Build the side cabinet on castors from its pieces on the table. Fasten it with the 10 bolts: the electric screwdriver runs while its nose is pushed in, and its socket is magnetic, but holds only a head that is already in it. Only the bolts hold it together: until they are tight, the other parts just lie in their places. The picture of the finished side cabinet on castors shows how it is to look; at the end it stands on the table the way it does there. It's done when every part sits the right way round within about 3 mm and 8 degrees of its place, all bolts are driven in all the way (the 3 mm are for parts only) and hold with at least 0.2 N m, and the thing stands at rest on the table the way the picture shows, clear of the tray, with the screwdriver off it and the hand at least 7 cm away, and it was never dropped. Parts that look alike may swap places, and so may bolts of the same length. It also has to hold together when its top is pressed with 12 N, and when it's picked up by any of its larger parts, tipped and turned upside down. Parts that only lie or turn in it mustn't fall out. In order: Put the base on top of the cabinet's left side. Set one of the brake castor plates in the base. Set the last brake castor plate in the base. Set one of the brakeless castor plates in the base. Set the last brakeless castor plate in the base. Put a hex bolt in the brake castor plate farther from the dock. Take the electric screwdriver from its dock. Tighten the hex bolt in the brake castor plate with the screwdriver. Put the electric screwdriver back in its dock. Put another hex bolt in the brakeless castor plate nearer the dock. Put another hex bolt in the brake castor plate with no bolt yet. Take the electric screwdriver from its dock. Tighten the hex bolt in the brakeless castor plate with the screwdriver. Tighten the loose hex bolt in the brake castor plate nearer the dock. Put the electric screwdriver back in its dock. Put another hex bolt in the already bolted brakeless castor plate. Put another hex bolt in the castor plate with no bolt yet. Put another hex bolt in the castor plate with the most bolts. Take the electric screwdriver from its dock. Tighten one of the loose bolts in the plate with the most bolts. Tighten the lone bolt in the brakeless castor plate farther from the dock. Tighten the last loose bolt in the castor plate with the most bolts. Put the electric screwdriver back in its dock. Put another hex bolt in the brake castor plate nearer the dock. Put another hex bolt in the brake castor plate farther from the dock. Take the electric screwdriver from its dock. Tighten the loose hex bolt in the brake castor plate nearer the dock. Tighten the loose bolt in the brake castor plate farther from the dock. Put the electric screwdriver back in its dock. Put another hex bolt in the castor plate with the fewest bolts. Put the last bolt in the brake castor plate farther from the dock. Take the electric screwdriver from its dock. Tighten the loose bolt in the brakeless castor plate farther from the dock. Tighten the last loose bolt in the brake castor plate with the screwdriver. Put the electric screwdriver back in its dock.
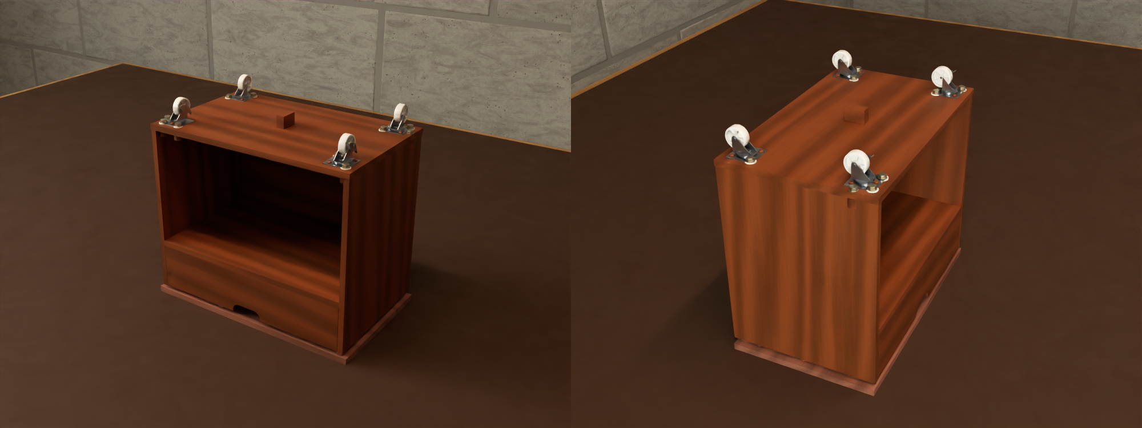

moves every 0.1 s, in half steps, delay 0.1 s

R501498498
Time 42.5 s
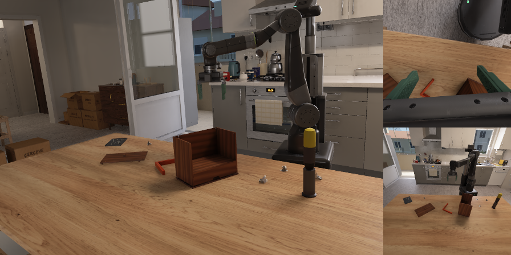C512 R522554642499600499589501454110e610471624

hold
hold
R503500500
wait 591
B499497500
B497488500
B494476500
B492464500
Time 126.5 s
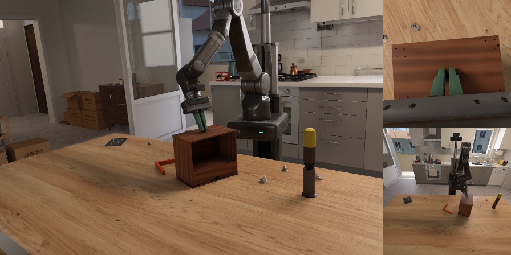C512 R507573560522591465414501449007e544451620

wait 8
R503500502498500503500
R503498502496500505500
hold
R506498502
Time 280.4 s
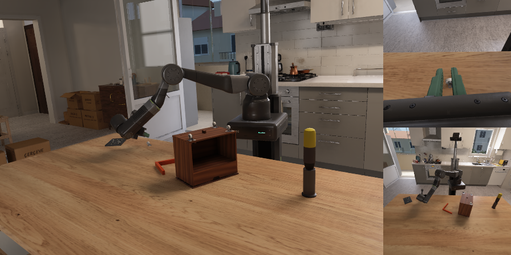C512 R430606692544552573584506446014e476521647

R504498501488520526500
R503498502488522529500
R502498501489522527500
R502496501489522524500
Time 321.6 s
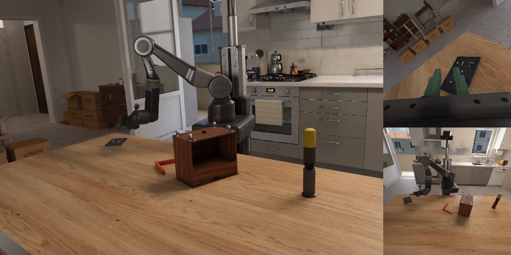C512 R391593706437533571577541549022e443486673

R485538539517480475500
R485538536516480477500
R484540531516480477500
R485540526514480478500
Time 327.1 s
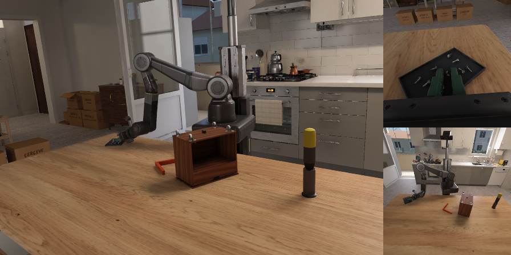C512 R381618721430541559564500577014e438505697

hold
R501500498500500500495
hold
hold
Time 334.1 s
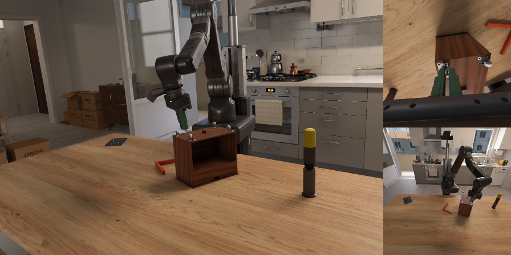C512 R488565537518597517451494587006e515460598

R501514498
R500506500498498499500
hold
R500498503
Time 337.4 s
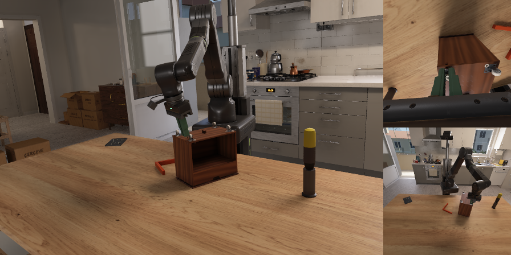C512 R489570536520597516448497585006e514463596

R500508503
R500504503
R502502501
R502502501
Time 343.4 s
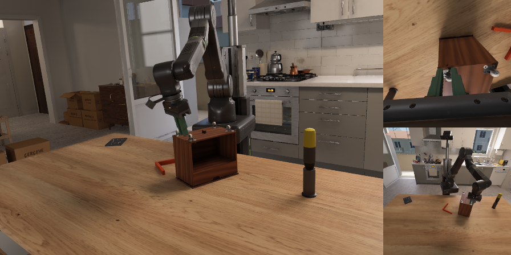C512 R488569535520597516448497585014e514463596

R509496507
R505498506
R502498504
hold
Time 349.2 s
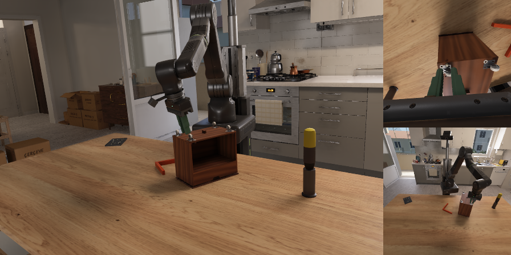C512 R490567536520597516449496586022e515461598

R565452482503520510500
R582458475503524512500
R590468471501526511500
R595476470501526511500
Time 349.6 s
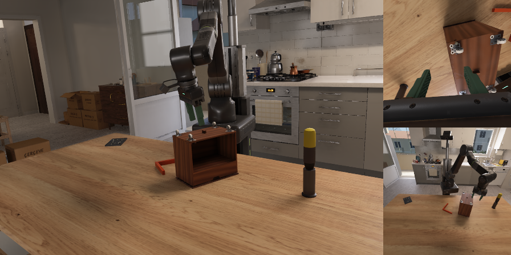C512 R502557532515598515460492591062e523457601

R596480471501526511500
R599484470500528510500
R599486470498528509500
R597488469498528509500
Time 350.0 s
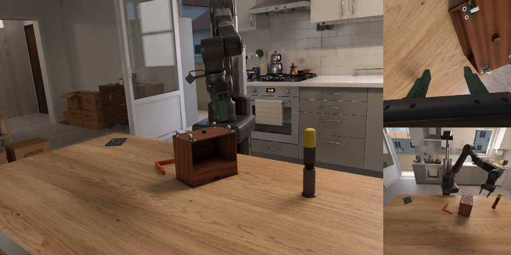C512 R524553525510599513481489598062e534457601

R597490469497528510500
R596490468495528509500
R596492468495528506500
R595498470495528506500
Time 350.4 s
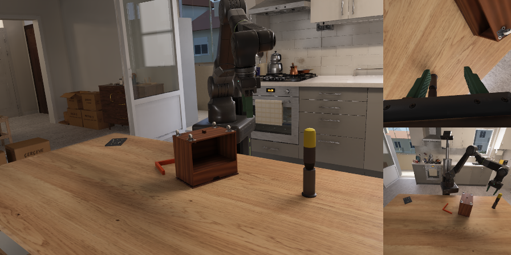C512 R545551518505599510503490599062e545459598

R596502471494528505500
R597504469494528505500
R596506471494528505500
R590510471493526502500
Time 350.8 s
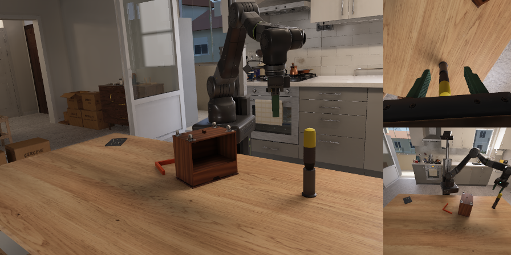C512 R567551510502600506525494597062e556464595

R580514476493524502500
R563520481494520501500
R549524485496514499500
R529524492497508500500
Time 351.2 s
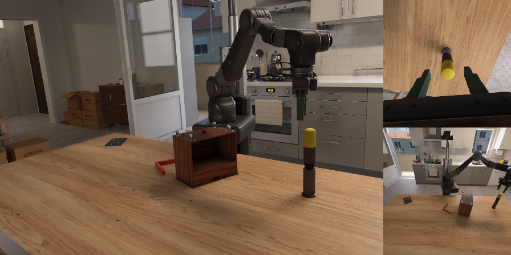C512 R585555505500600501542499591062e566471591

R512520497
R504512501
R500502503498500499500
hold
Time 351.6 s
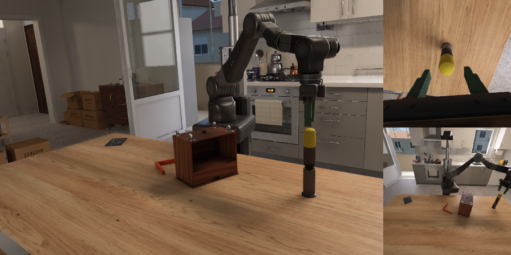C512 R589559503500600500546500589062e569475589

hold
hold
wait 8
R499502502
R499516502
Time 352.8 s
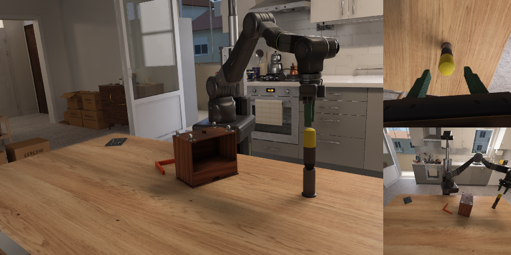C512 R589559503500600500546500589062e569474589

R502534501
R502552501
R499562502
R499560502
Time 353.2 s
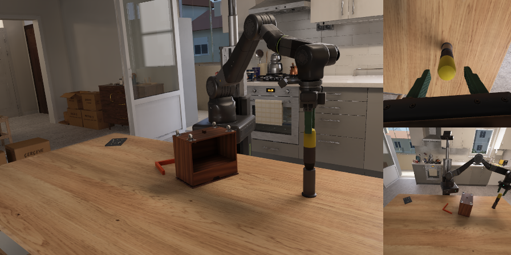C512 R590567503500600500546500589062e570477588

R500552503
R500540503
R499526502
R498514503
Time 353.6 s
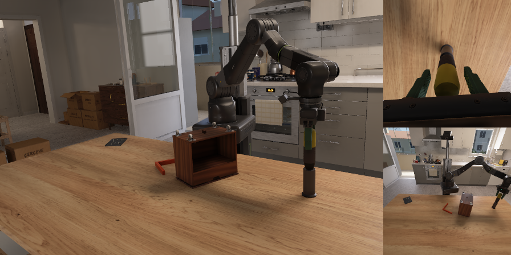C512 R590579503500600500546500589062e571481585

R498504503
R499500502
R500500503500500500460
R500500503500500500460
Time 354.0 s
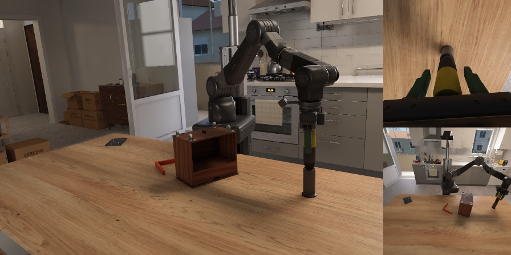C512 R589581503500600500546500589062e571482584

R500498503500500500460
hold
R499496502500500500460
R499498502500500500462
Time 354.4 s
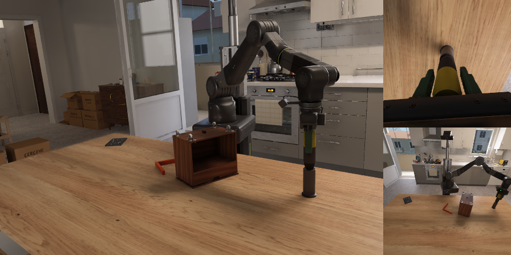C512 R590581503500600500546500589037e571483584

hold
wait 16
R499492504
R498474503
R499450502
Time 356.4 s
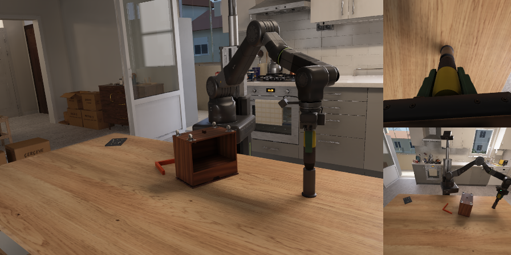C512 R589581503500600500546500589037e571483584

R499422502
R500406503
R500396503
R496396505500502500500
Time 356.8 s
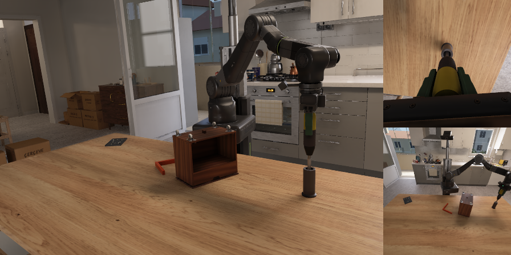C512 R589564503500600500546500589037e570477587

R483398509500508500500
R463404515498514499500
R443416521498514499500
R426430526500514500500
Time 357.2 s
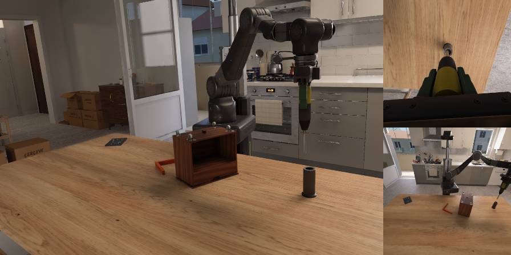C512 R584543504501600500552500585037e566469593

R418442530502514501500
R414452532500514500500
R411458533500514500500
R409462533500514500500
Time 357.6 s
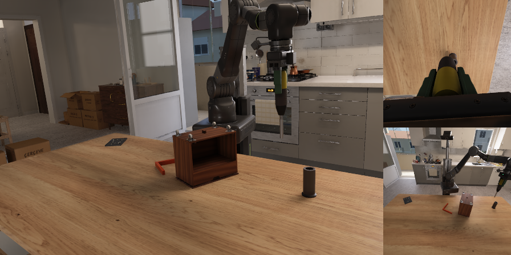C512 R566532511501600500561500579037e556459600

R405470530500514500500
R404474532500512500500
R404476532500512503500
R406480533500514503500
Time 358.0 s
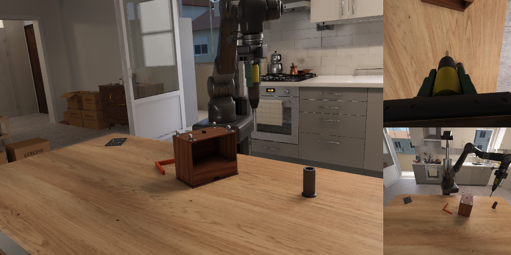C512 R545526517501600500568499573037e546452607

R406482533500514500500
R405484535500514500500
R402486535500514500500
R402490535500514500500
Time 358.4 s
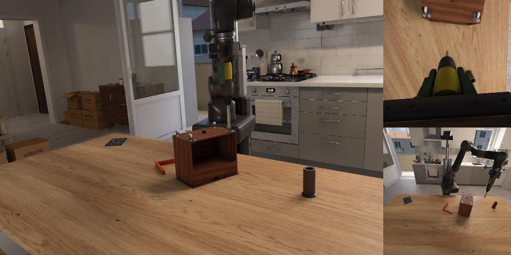C512 R524523524501600500576500565037e538448613

R403494536500514500500
R406500536502514501500
R414504532499512502500
R428510528499510502500
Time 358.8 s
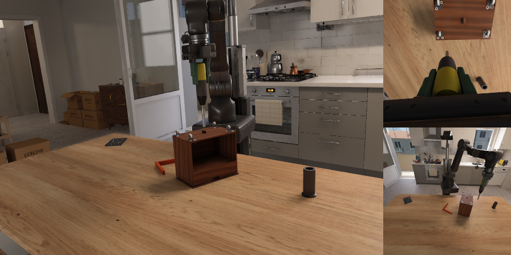C512 R503524531501600500582499557037e530446617

R446514521500508500500
R461518515500506500500
R478518508500504500500
R491514505
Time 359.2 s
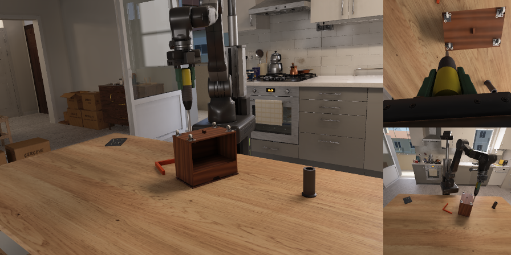C512 R491528535501600500585500552037e525446618

hold
R500498503
hold
hold
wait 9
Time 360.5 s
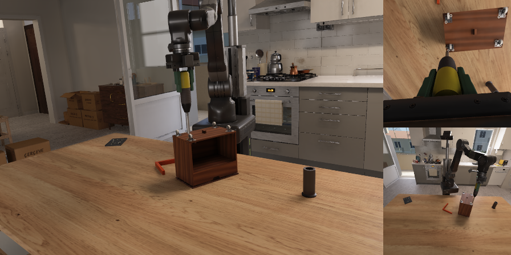C512 R491530535501600500586500552037e525446617

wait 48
R499496504
R497498508
R495498509
R494498511
R494498511
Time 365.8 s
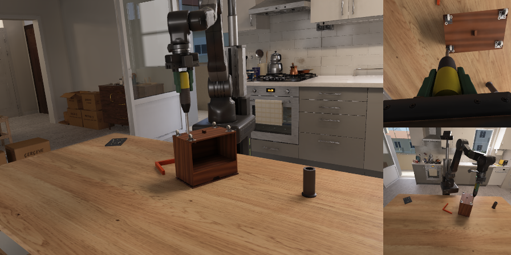C512 R490530536501600500586500552037e524446618

R495500509
R497504508
R498506503
R499506502
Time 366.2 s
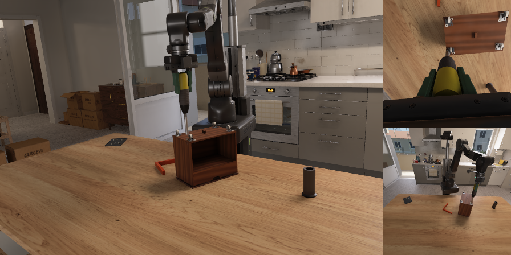C512 R489531538501600500586500552037e524446619

R500506503
R500504503
R500504503
R500502503
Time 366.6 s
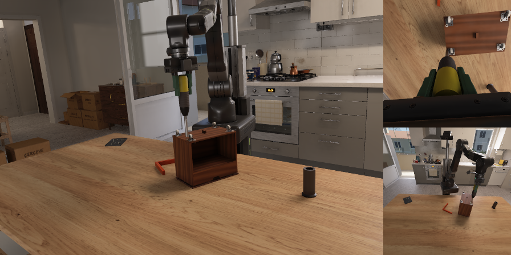C512 R489533537501600500586500552037e524446618

R500502503
hold
R500500503
hold
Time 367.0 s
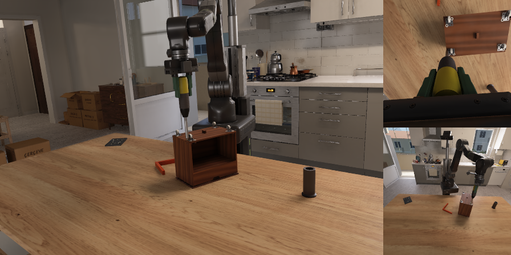C512 R489534537501600500586500552037e524446618

R502498501
hold
hold
R500498503
hold
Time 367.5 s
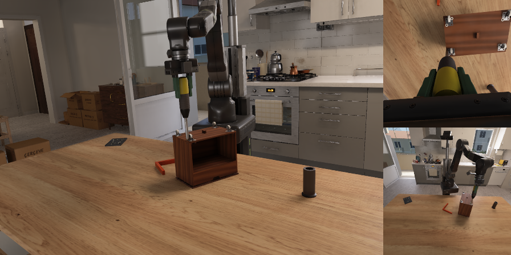C512 R489535537501600500586500552037e524447617

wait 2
R500498503
hold
R500500503
hold
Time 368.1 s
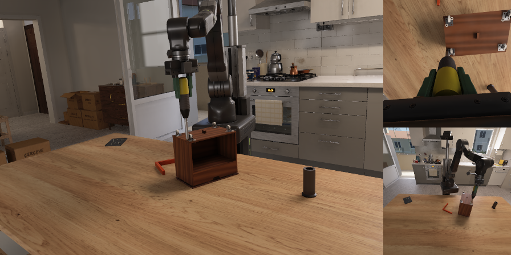C512 R489535537500600500586500552037e524447617

hold
R500502503
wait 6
R500502503
hold
R500504503
hold
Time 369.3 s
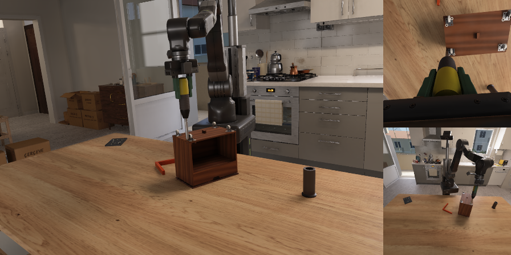C512 R489535537501600500586500552037e524447617

R502504501
R502504501
R502502501
R500504503
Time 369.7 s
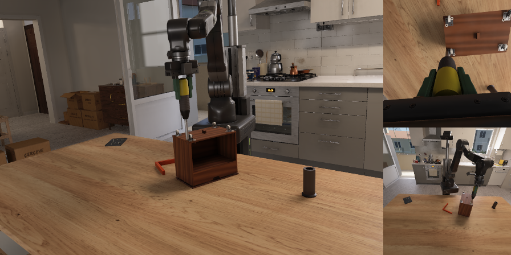C512 R489536537500600500586500552037e524447617

hold
R502504501
R502506501
hold
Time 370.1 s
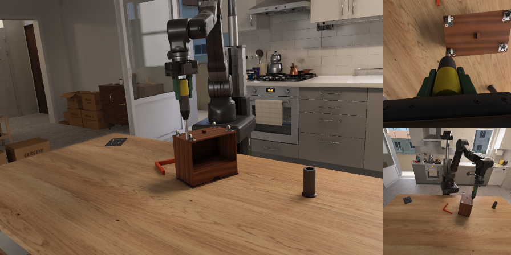C512 R489536537500600500586500552037e524447617

hold
hold
R500506503
hold
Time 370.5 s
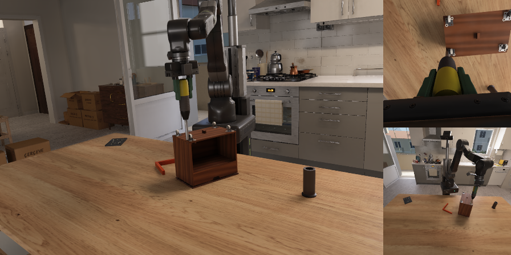C512 R489537537500600500586500552037e524447617

hold
R502504501
R502506501
hold
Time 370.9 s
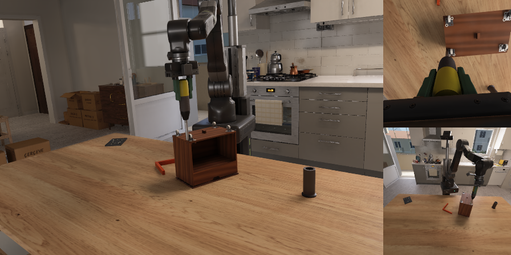C512 R489537537500600500586500552037e524447617

hold
hold
R502506501
hold
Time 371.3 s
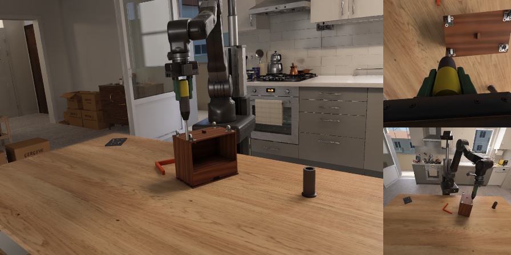C512 R489537537500600500586500552037e524447617

hold
hold
R500506503
hold
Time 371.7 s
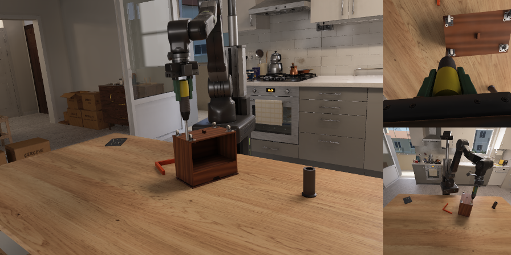C512 R489537537500600500586500552037e524447617

hold
hold
R502506501
hold
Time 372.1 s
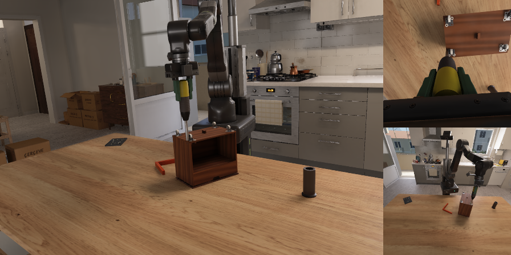C512 R489537538500600500586500552037e524447617

hold
hold
R502506501
hold
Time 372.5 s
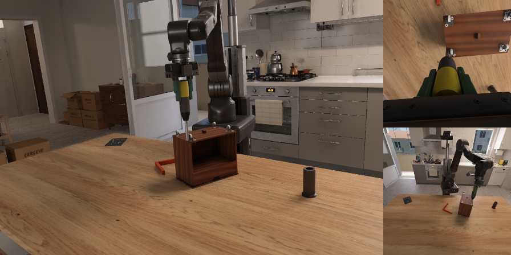C512 R489538537500600500586500552037e524447617

hold
hold
R500506503
hold
